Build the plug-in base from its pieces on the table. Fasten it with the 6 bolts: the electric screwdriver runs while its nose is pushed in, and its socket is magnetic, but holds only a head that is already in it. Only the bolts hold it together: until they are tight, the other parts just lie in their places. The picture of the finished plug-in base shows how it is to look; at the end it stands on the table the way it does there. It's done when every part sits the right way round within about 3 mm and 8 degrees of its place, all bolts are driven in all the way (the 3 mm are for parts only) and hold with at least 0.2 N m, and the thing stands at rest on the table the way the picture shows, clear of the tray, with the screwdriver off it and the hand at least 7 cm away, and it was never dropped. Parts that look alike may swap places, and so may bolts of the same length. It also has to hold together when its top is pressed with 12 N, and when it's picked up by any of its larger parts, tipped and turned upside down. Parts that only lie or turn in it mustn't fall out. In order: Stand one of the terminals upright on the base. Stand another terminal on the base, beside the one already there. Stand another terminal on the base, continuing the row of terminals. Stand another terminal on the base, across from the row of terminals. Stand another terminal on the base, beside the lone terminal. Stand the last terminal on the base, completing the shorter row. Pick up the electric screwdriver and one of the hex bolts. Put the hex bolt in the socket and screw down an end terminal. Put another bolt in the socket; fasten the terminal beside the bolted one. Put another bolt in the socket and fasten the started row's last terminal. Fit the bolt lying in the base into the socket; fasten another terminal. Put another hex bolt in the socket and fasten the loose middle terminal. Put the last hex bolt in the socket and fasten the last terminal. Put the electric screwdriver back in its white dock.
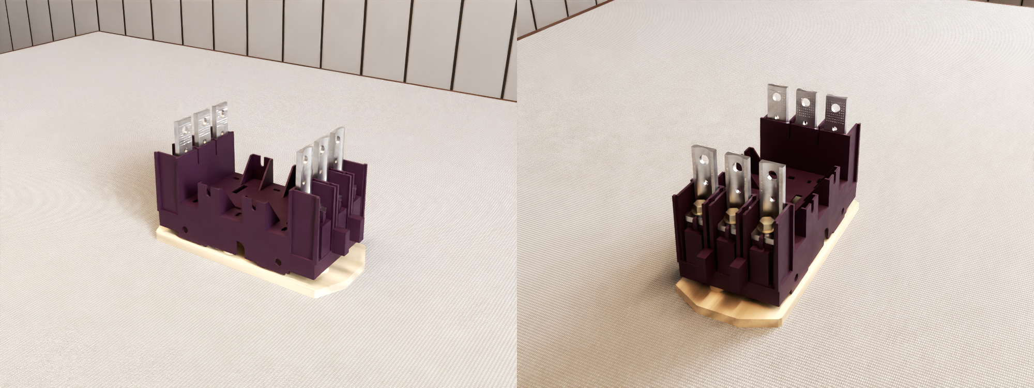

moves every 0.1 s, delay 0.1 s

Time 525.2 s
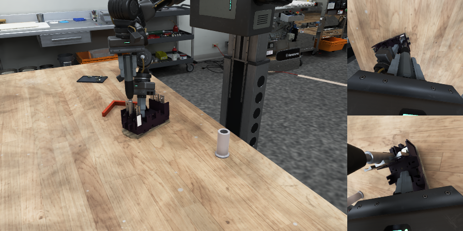C526 R467619496497592461436528572000e453541580 L459575487499600499404499471029e520488494

L500508500
hold
R500510500 L500509500
hold
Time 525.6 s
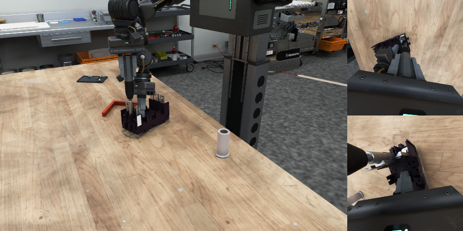C526 R467619496497592461436528572000e453541580 L459576488499600499404499471029e520488494

hold
L499508499
hold
hold
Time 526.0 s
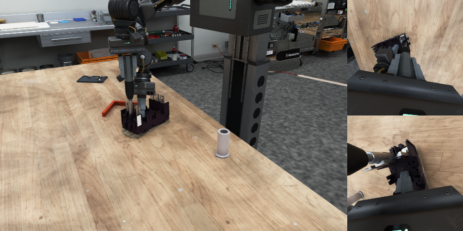C526 R467619496497592461436528572000e453541580 L459576488499600499404499471029e520489494

Re504513503 Le497531493
hold
hold
hold
